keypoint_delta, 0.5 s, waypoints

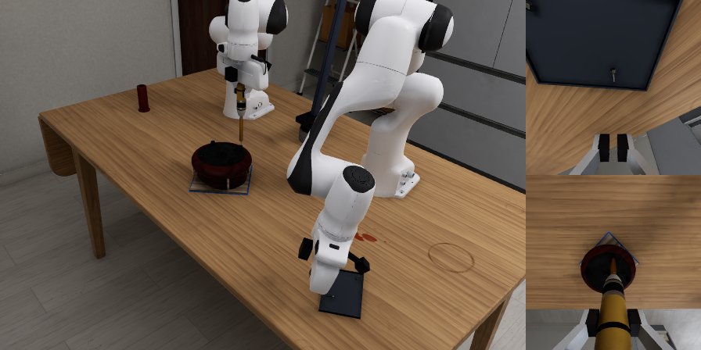R -49 568 1380, -2 100 -2, 66 0 -75, 29. L 140 789 832, -24 97 3, -14 0 -99, 8. Camera 859, 1 53 85, 100 -3 0

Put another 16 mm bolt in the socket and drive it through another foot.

R499508502519501478480501522 L500500500499500496501500504
